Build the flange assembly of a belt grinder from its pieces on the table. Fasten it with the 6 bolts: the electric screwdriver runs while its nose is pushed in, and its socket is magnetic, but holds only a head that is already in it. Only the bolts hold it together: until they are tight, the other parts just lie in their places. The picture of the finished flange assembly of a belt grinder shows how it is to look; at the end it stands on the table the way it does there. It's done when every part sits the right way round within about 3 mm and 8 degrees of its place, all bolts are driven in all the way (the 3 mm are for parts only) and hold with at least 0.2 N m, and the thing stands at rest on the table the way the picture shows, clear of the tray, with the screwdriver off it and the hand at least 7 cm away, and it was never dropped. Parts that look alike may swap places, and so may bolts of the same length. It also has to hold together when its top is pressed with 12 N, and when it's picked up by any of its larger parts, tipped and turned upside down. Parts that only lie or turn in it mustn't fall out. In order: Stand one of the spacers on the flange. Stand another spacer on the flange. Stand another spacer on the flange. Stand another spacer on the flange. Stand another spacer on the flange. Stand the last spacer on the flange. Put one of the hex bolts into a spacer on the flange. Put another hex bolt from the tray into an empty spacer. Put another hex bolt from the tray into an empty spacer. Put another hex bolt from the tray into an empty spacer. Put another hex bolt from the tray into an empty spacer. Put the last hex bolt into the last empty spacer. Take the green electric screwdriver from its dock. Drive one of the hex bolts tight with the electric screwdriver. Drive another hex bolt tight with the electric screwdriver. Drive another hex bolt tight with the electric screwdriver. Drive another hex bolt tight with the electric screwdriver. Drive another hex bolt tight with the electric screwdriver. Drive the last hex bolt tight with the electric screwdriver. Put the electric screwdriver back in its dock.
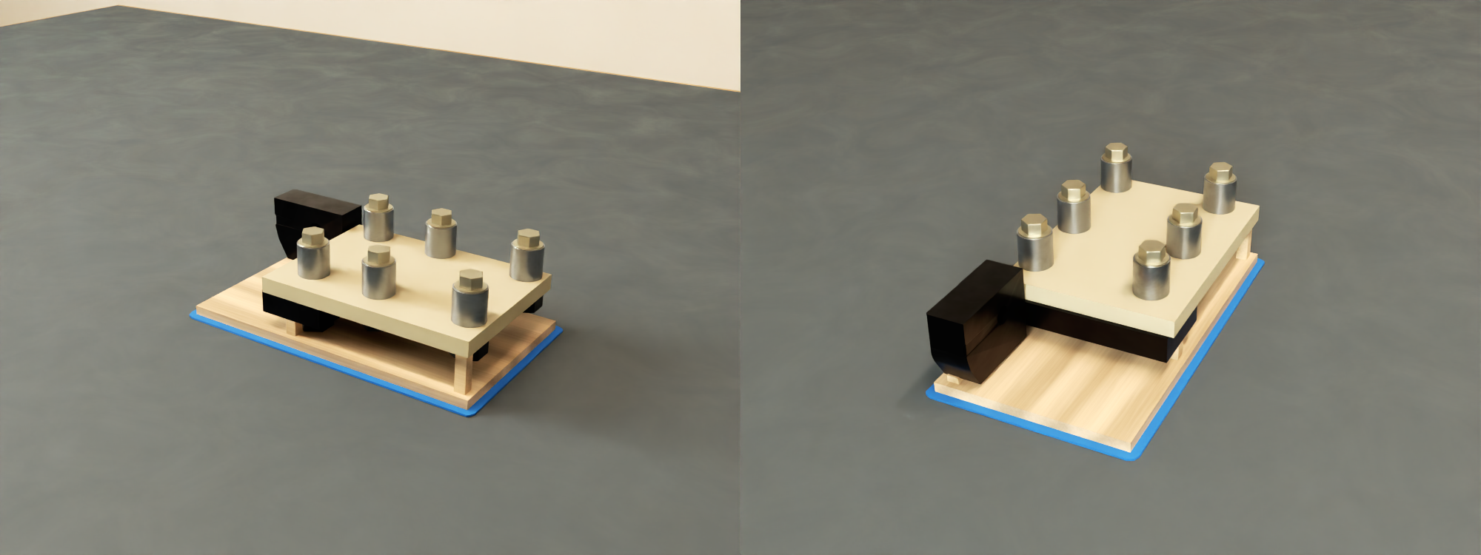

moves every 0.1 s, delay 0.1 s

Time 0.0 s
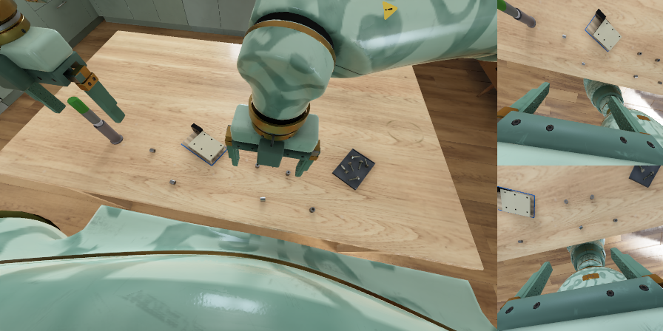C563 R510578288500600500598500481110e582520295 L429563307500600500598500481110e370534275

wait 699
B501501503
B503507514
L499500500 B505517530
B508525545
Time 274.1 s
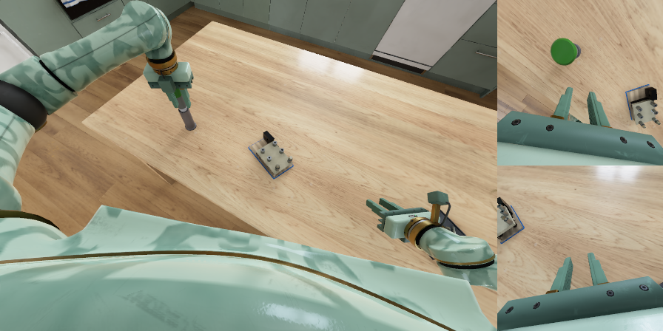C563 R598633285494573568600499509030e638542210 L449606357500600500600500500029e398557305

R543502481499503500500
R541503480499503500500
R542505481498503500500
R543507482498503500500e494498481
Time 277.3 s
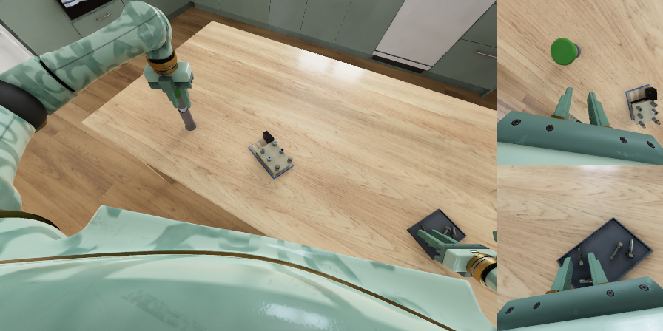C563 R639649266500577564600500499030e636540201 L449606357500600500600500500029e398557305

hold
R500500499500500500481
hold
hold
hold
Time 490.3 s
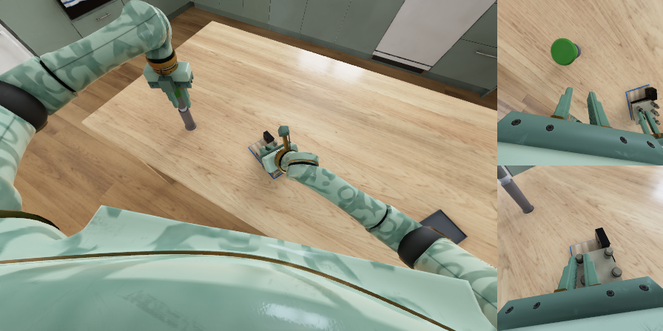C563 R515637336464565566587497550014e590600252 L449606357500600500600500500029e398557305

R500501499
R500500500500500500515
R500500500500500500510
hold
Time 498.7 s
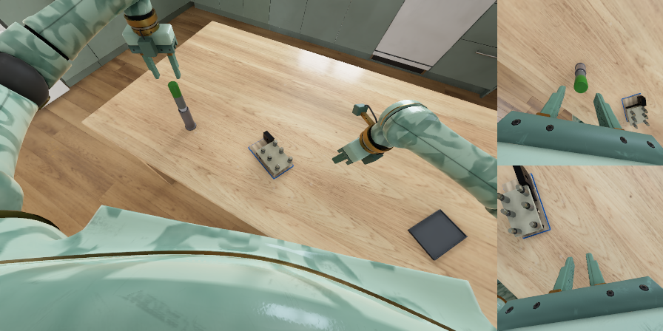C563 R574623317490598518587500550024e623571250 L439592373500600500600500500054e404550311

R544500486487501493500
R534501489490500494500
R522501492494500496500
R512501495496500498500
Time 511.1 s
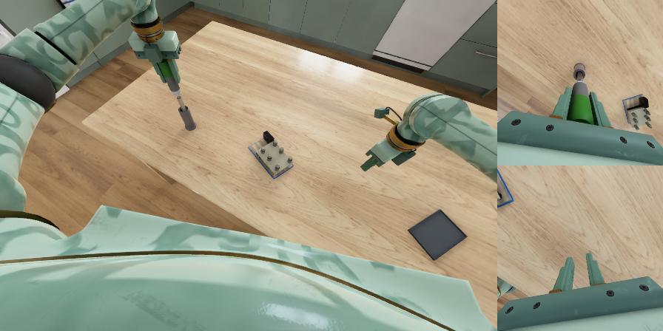C563 R593624311500600499587501550024e628565248 L441594373499600499600501499031e405550311

L535487483
L540493480e511500506
L542496479
L541497480
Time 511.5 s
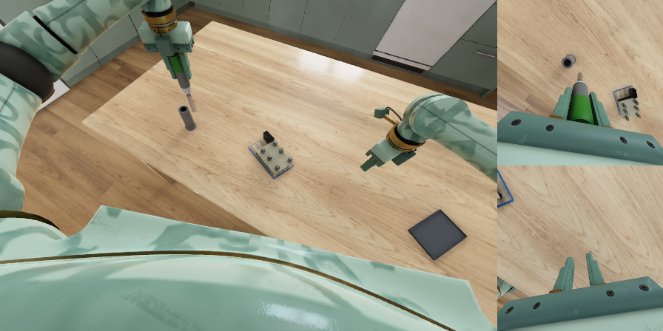C563 R593624311500600499587501550024e628565248 L455588366499600499600501499031e408547313

L542496480
L543497479
L543498478
L541499478
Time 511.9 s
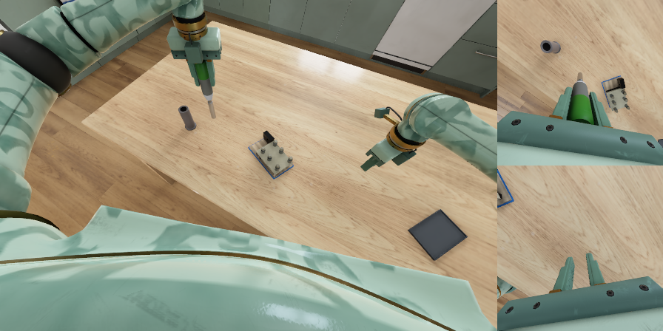C563 R593623311500600499587500550024e628564248 L473587357499600499600501499031e415546317

L541500477e524501507
L541502477
L540505478
L539506479
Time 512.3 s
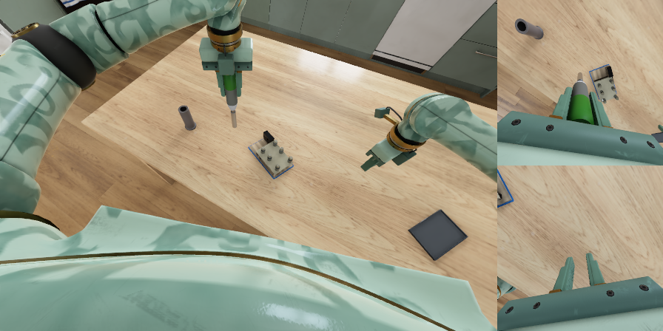C563 R593623311500600499587501550024e628564248 L492588347499600499600501499031e426545320

L538508479e530506502
L534511482
L529515486
L518515491
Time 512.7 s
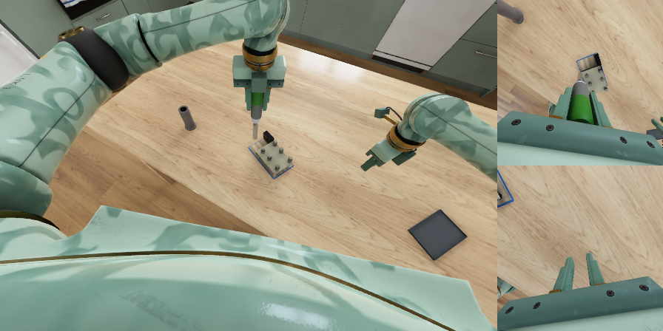C563 R593624311500600499587501550024e628565248 L508593339499600499600501499031e439548321

L509514494
L503510497
L501505499
L500502500
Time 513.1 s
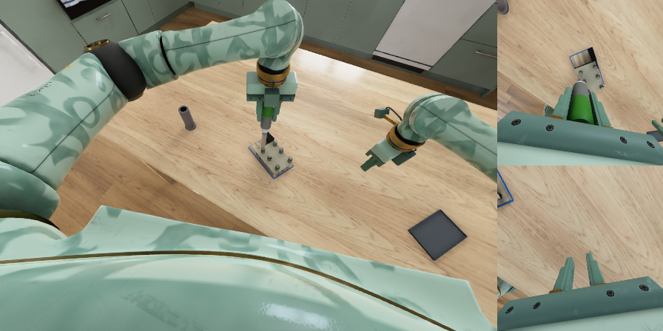C563 R593624311500600499587501550024e628565248 L514599336500600499600500499031e444552320

hold
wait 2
L500498499
hold
hold
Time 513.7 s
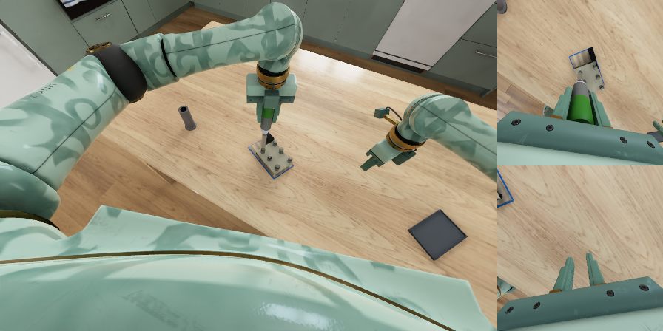C563 R593624311500600499587501550024e628565248 L514600336500600499600500499031e444552320

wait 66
L500501499
L501502499
L501503499
L500503499
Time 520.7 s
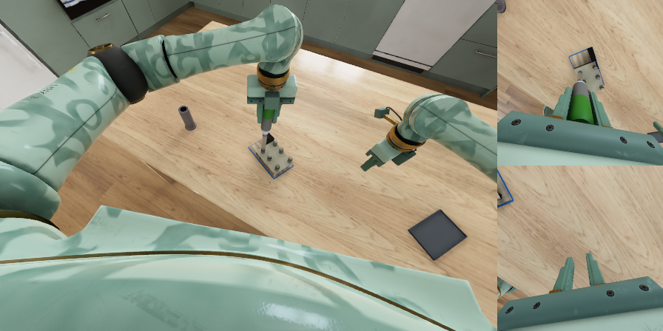C563 R593624311500600499587501550024e628565248 L514601336500600499600500499031e444553320

L500503499
L499502499
L499501499
L500500499
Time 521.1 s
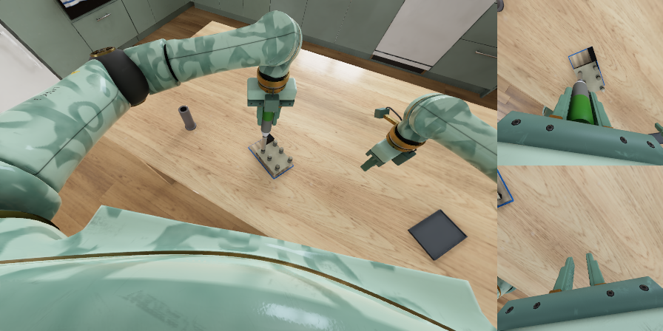C563 R593624311500600499587501550024e628565248 L514602336500600499600500499031e444554320

L500500499
L500501499
L500501499
L500501499
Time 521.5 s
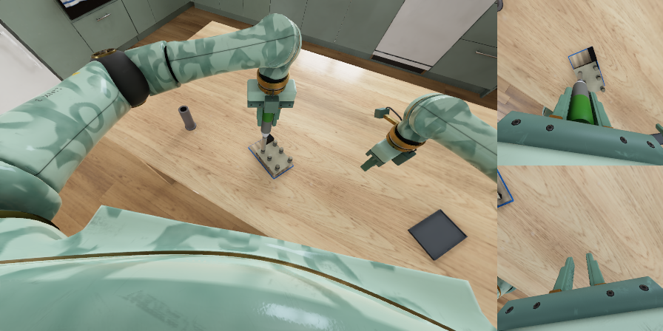C563 R593624311500600499587501550024e628565248 L514603336500600499600500499031e444555320

hold
L500502500
hold
hold
L500501499
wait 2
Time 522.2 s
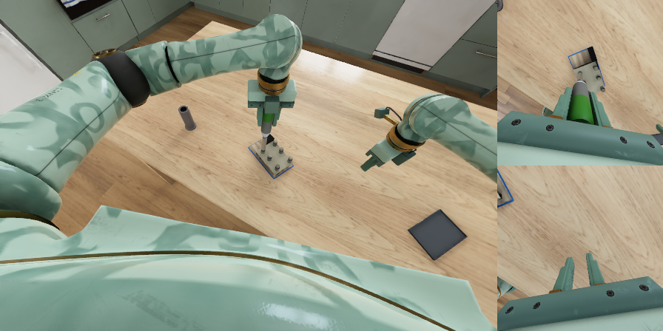C563 R593624311500600499587501550024e628565248 L515603336499600499600501499031e444555320

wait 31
L500502500
L501504500
L501505500
L500505500
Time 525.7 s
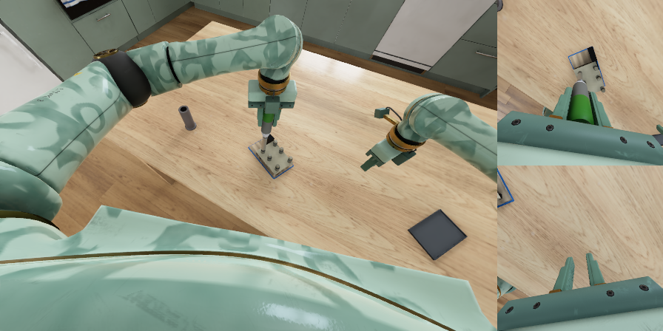C563 R593624311500600499587500550024e628565248 L515604336499600499600501499031e445555320

hold
L500504500
L500505500
hold
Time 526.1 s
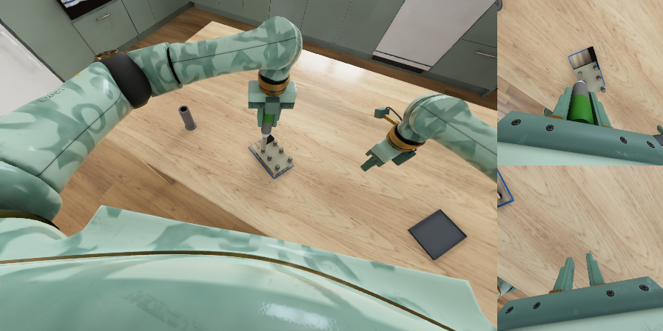C563 R593624311500600499587500550024e628565248 L515604336499600499600501499031e445555320

hold
L499504499e498508498
hold
L500505500
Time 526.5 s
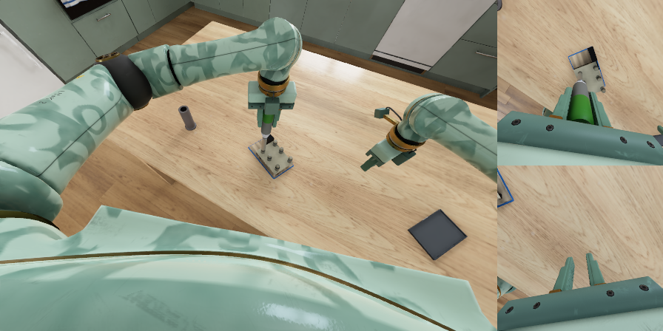C563 R593624311500600499587501550024e628565248 L515604336499600499600501499031e445556320

hold
L500505499
hold
hold
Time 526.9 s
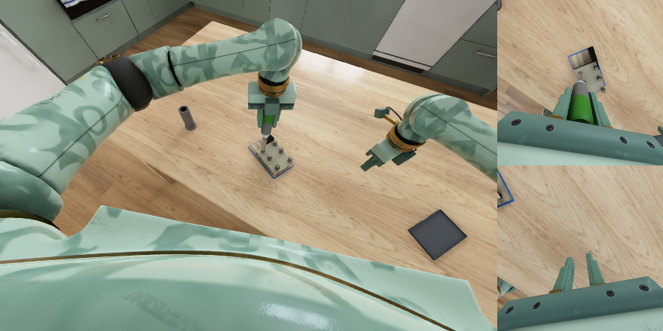C563 R593623311500600499587500550024e628565248 L515605336499600499600501499031e445556320

L500505500
L500505499
L499506499
hold
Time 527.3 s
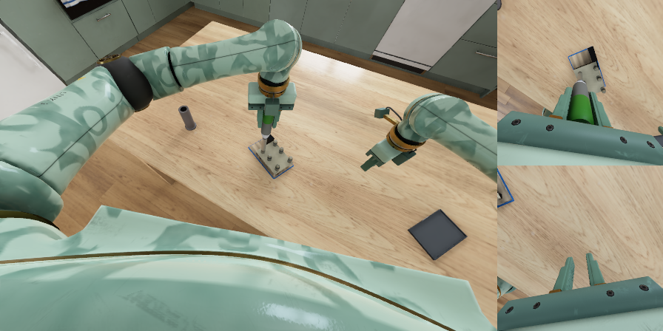C563 R593623311500600499587500550024e628565248 L515605336499600500600501499031e445557319

L500506499
hold
hold
L499506500
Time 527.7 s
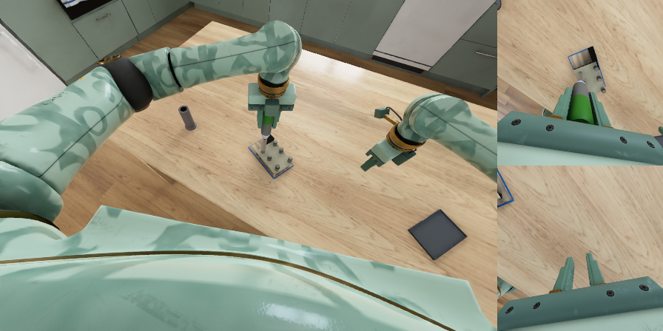C563 R593624311500600499587500550024e628565248 L515605336499600500600501499031e445557319

L499505500
hold
hold
hold
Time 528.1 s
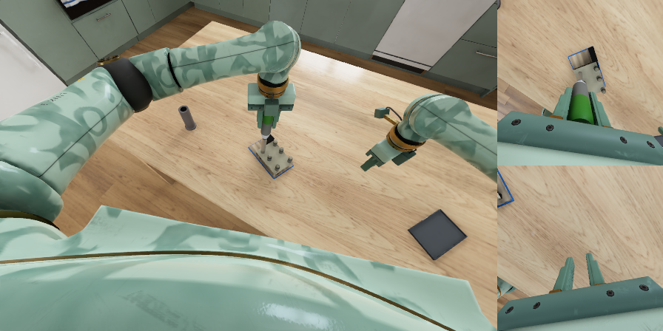C563 R593623311500600499587500550024e628565248 L515606336499600499600501500031e445557319

hold
hold
hold
hold
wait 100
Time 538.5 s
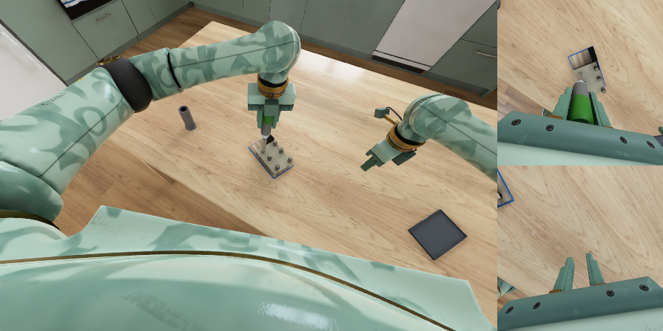C563 R593623311500600499587500550024e628565248 L515606336499600499600501499031e445557319

hold
hold
hold
hold
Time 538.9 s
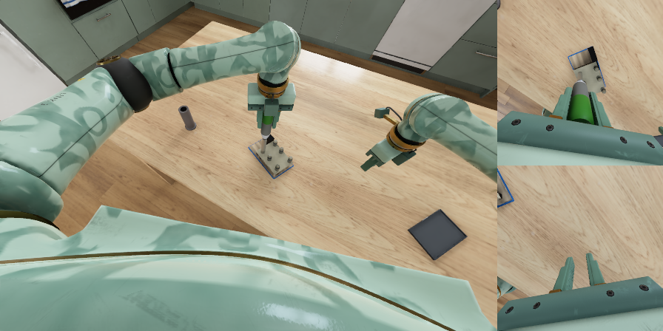C563 R593623311500600499587500550024e628565248 L515606336499600499600501499031e445557319

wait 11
L500502500
L501499500
L500495499
L500490499
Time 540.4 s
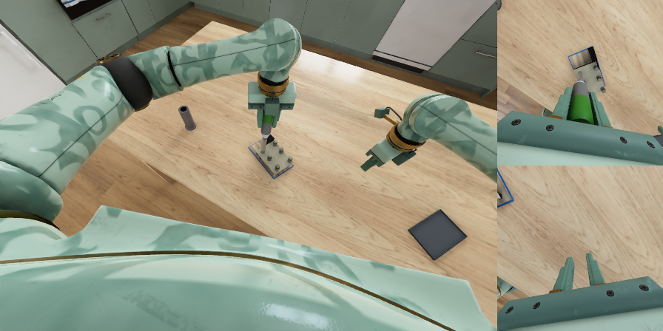C563 R593623311500600499587501550024e628564248 L515605336499600499600501499031e445556319

L501486498500502499500
L503485496500504500500
L504489493500508500500
L506494490500512500500
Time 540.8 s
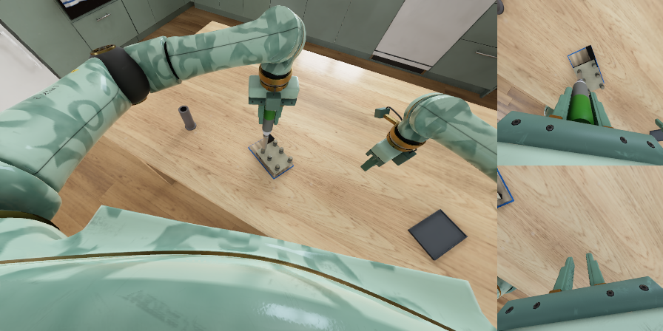C563 R593623311500600499587500550024e628564248 L516600335499600499600501495031e445553320

L507497489500515500500
L507500488500515500500
L507501489500514500500
L507503492500513500500
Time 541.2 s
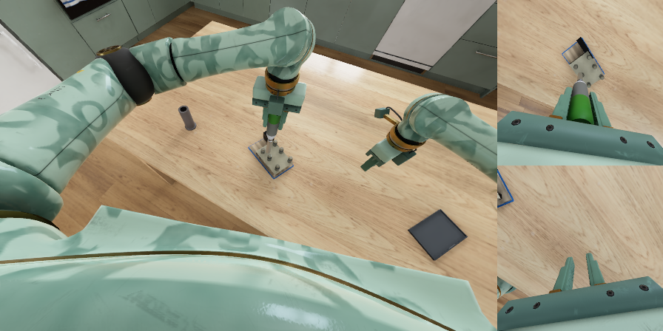C563 R593623311500600499587501550024e628564248 L519599330499600499596500473031e447553320

L504503495500510500500e505509497
L501501497500506500500
L500500498500503500500
hold
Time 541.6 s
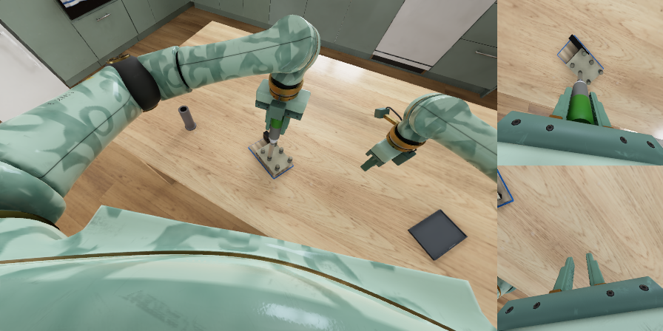C563 R593624311500600499587501550024e628564248 L520601328499600499592500461031e449556319

hold
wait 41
L500499500
L500501500500501500500
L500502500
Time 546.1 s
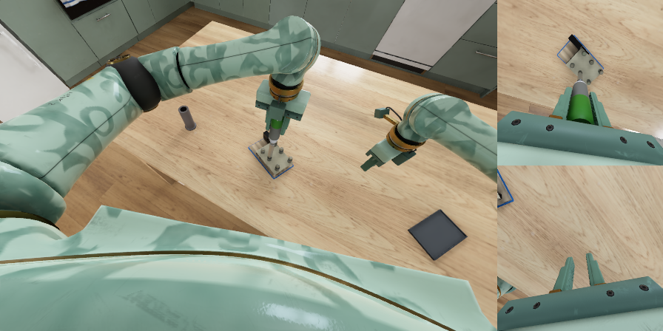C563 R593624311500600499587501550024e628565248 L520601328499600499592501460031e449557319

L500501499
L500501499
L499501500
L499500500
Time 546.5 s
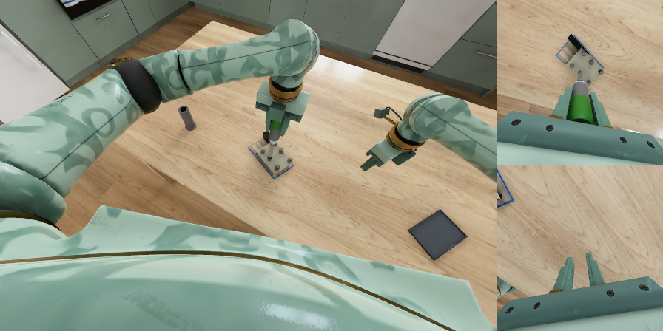C563 R593624311500600499587501550024e628565248 L520602328499600499591501459031e449558319

L500500499
hold
L500501498
L500502498
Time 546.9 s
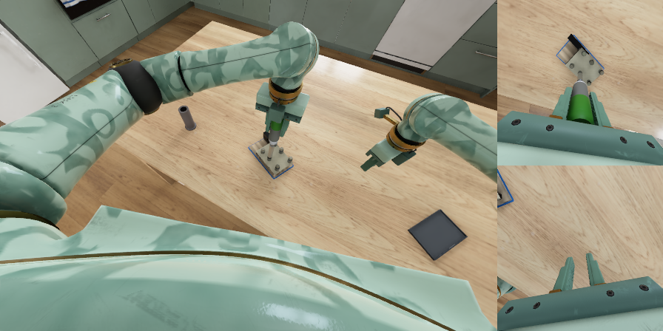C563 R593624311500600499587501550024e628565248 L520603328499600499591501459031e449558319

L500499500
L500498500
hold
hold
